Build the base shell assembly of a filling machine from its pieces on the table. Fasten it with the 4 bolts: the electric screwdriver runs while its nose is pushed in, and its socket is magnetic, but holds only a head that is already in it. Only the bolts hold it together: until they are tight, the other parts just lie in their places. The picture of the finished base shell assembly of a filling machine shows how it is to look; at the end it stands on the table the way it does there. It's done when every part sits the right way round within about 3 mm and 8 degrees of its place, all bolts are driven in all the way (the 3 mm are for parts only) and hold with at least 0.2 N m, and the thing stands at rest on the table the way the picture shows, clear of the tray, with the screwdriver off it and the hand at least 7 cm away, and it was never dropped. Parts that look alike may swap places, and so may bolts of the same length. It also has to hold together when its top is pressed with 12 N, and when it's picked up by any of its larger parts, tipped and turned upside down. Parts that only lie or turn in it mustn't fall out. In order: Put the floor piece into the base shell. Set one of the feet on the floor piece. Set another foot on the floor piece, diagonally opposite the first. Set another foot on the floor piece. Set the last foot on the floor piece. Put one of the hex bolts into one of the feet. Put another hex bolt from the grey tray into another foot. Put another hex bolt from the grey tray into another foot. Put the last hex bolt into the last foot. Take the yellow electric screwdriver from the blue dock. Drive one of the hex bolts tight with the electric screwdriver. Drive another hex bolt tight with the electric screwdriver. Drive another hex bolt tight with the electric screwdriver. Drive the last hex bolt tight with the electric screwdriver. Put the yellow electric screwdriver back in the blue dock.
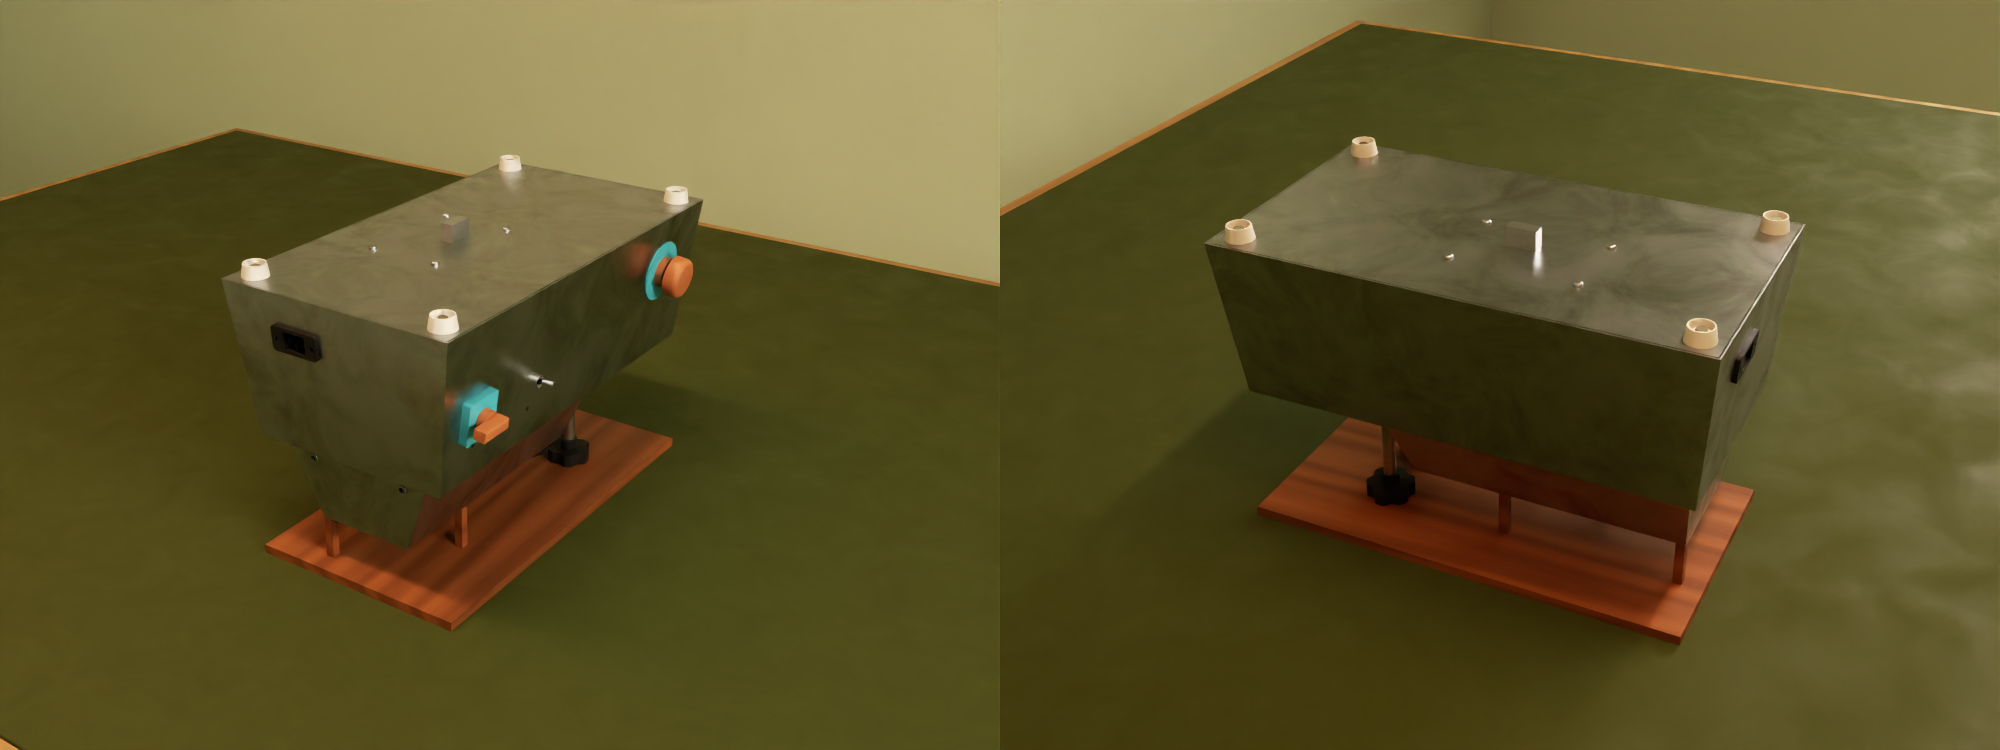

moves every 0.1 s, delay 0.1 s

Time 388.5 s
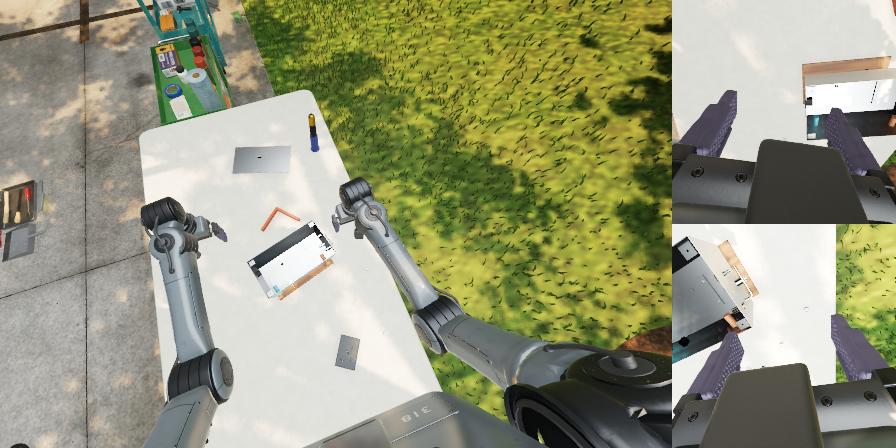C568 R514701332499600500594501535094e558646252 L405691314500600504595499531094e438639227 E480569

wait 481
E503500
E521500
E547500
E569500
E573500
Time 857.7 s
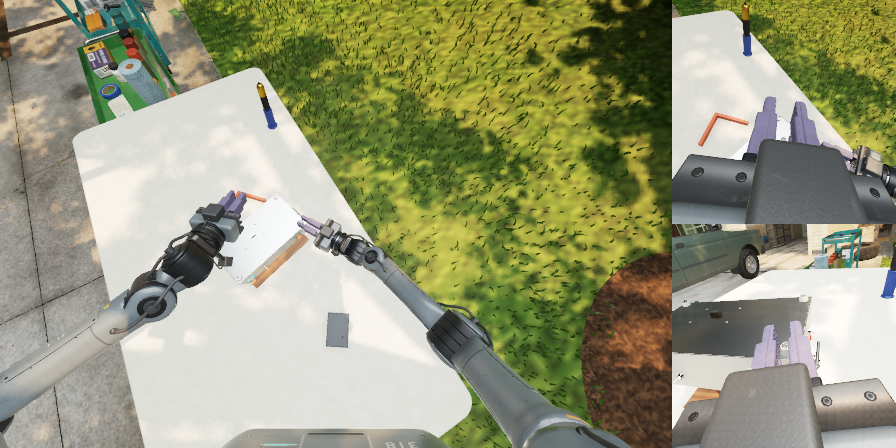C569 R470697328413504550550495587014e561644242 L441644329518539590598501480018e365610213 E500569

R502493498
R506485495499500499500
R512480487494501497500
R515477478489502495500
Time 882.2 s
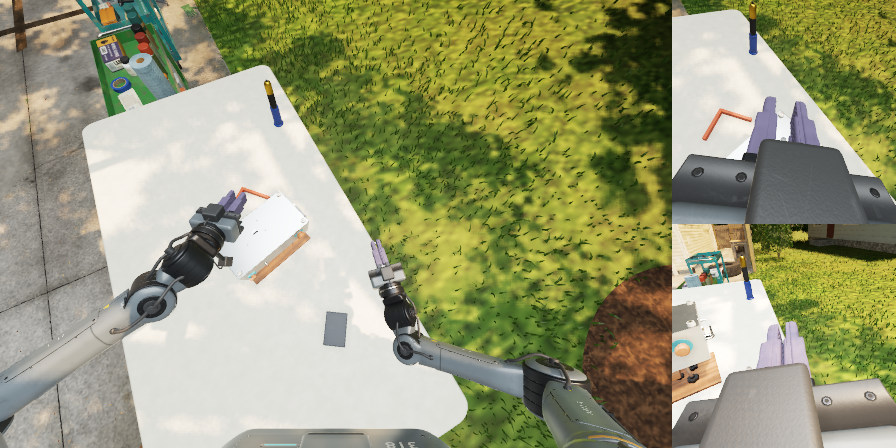C569 R528686307473503596595486527006e603640221 L440644328517539590598501481018e366610212 E500569

B498474534
B497471538
B497468543
B497465547
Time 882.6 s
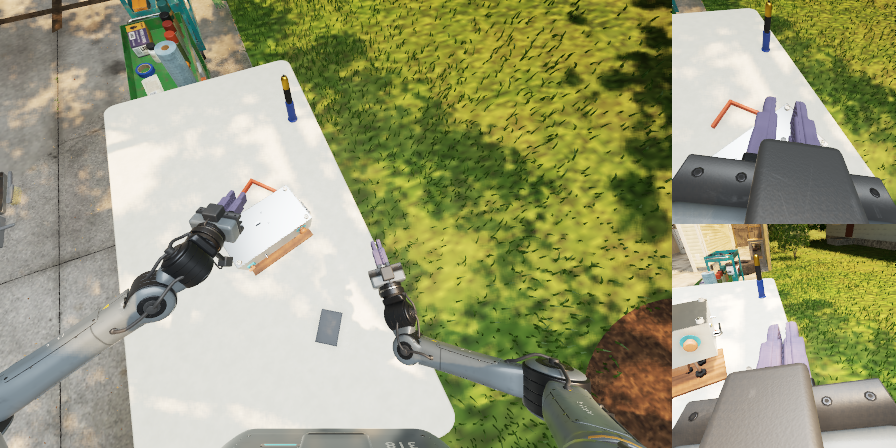C569 R529688307472503596595486528006e604642222 L441646328517539590598501481018e367612212 E500569

B497462551
B497459554
B497457558
B497454561
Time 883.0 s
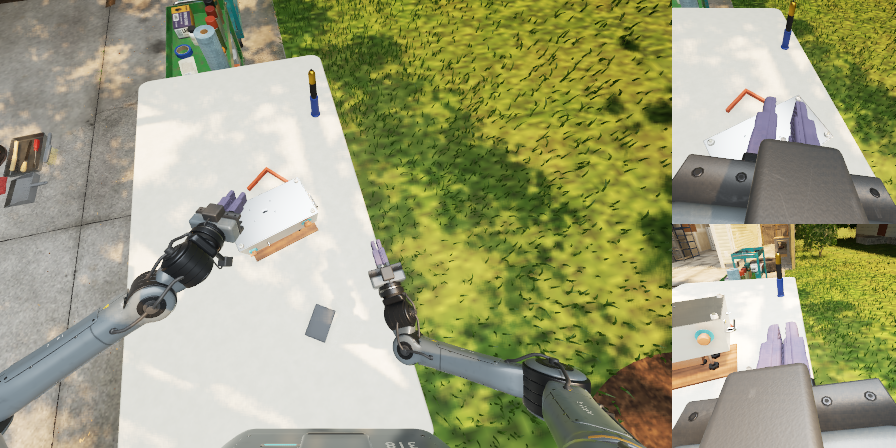C569 R530685308471503596595486529006e606639223 L442643327516539590598501482018e369608210 E500569

B496451564
B496449568
B497447571
B497445574
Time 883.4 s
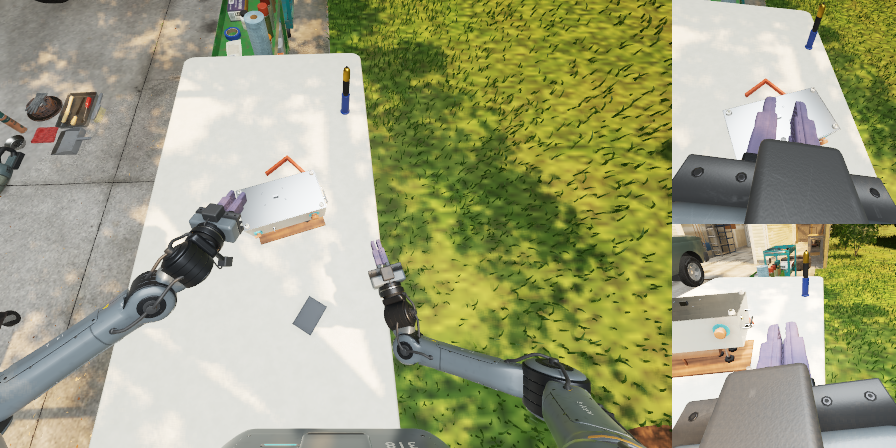C569 R527686307474503597596486526006e603640223 L440644330519539590598501479018e366609211 E500569

B497443575
B497442577
B497440579
B496439581
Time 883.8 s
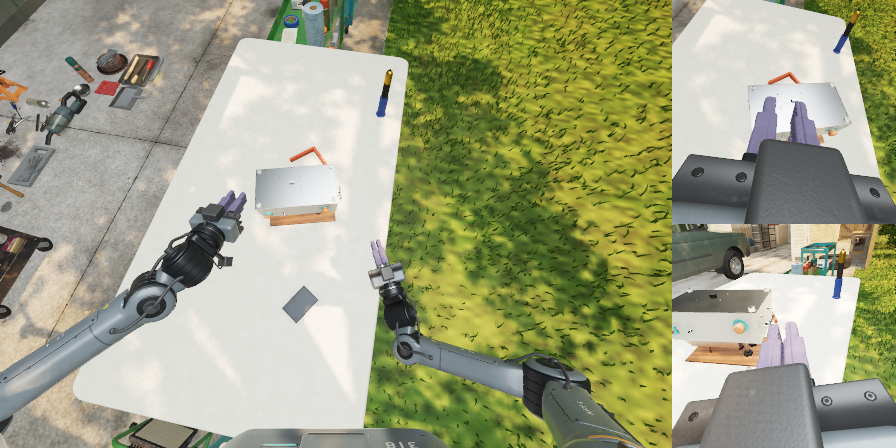C569 R531686307472503596595486529006e606640222 L443643327516539590598501482018e370609210 E500569

B496438583
B497437584
B497436585
B497436585
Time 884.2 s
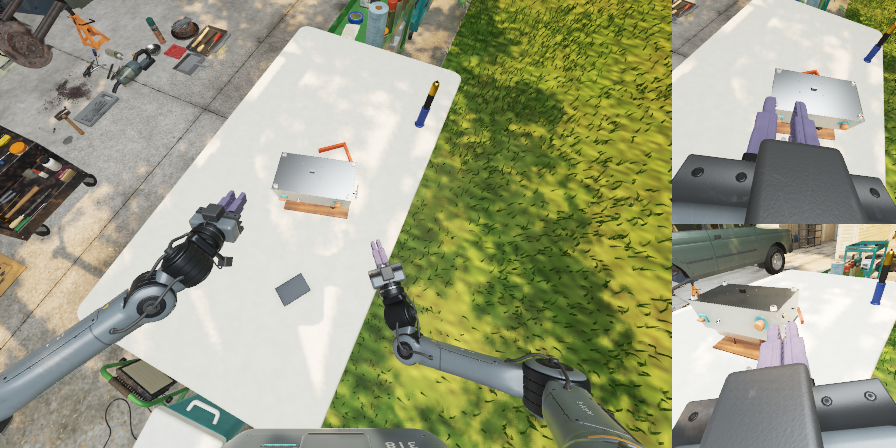C569 R532686309470503595594486530006e608640225 L444644328515540591599501483018e372609210 E500569

B497436586
R500500500 B497435586
B497436585
B497436585
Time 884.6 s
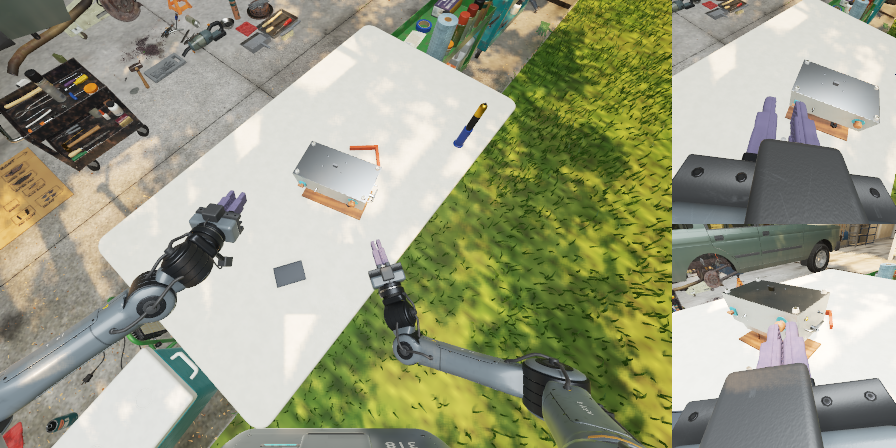C569 R527686306471503596595486529006e603640222 L439644325516539591598501482018e367609208 E500569

B497437584
B497437584
B497438582
B496439581
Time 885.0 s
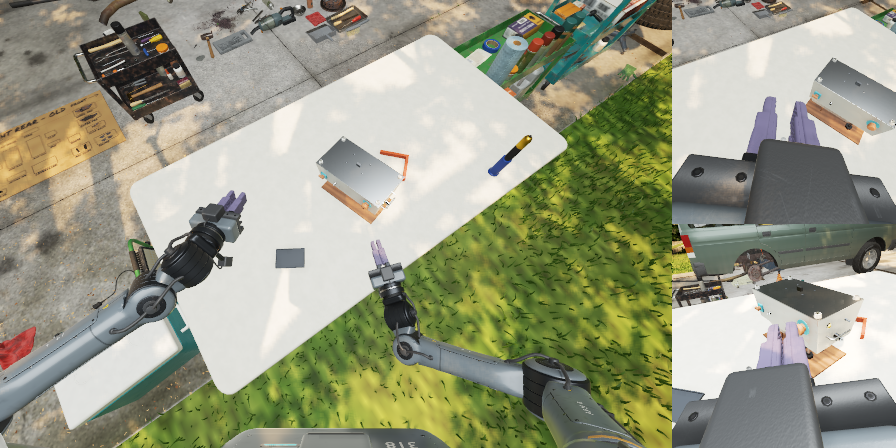C568 R532683306471503596595486529006e608637221 L444640325516539590598501482018e371606208 E500569

B496441579
B497443577
B497444574
B497446571
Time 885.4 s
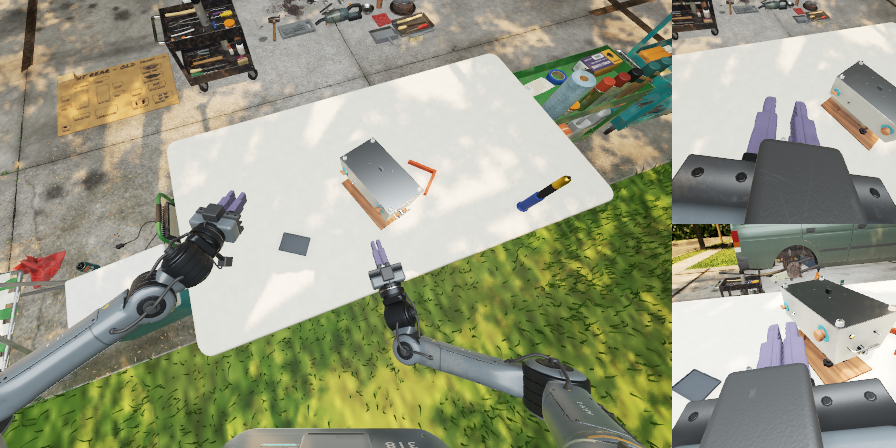C569 R531684311473503596595486527006e607638228 L443642333518539590598501480018e371607213 E500569

B497448569
B497450567
B496452564
B496455560
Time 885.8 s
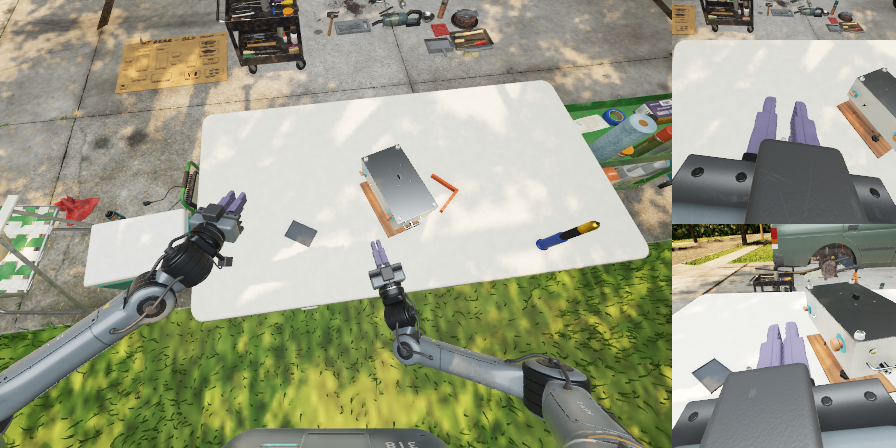C569 R525687308472503596595486529006e601641223 L437644328516539590598501482018e364610211 E500569

B497457557
B497460553
B497463549
B497466545
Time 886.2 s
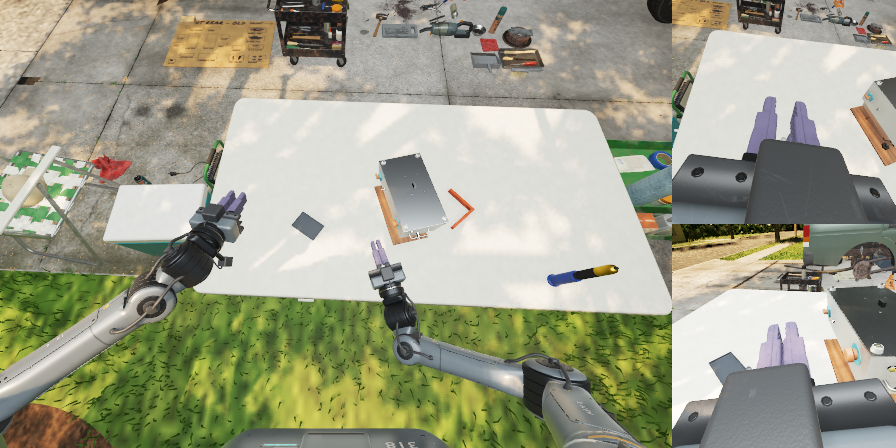C569 R529686307471503596595486529006e605640222 L441644326516539591598501482018e368609209 E500569

B497469541
B497473537
B498476533
B498479529
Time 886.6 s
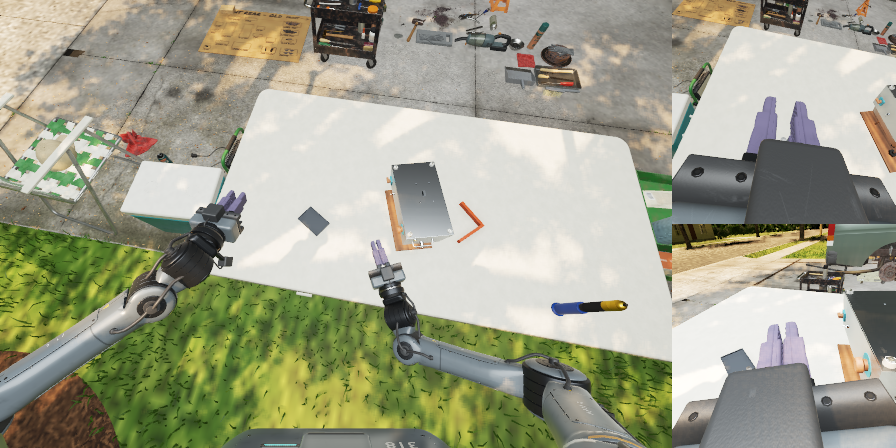C568 R529685309473503596595486527006e603639223 L442643330518539590598501480018e366608214 E500569

B498482524
B498486518
B499490514
B499493510
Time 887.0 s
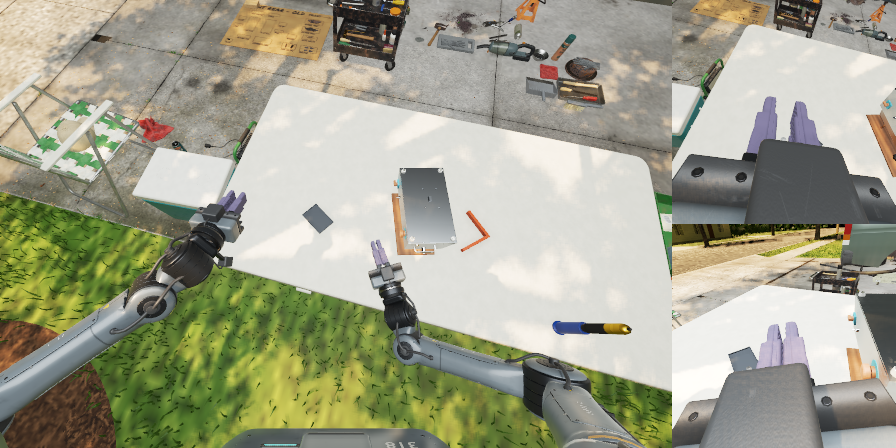C569 R531684311474503597596486526006e605638224 L444642333519539590598501479018e368608218 E500569

hold
hold
hold
hold
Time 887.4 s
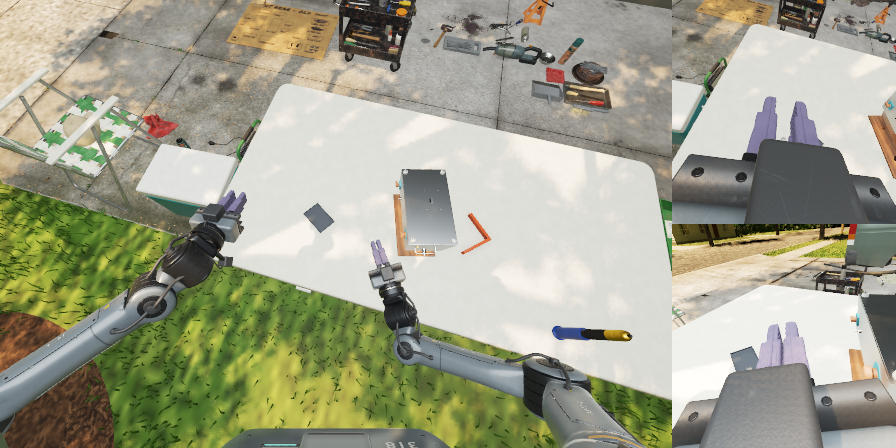C569 R528686305474503596595486527006e601639219 L440643327518539590598501480018e364609212 E500569

hold
hold
hold
hold
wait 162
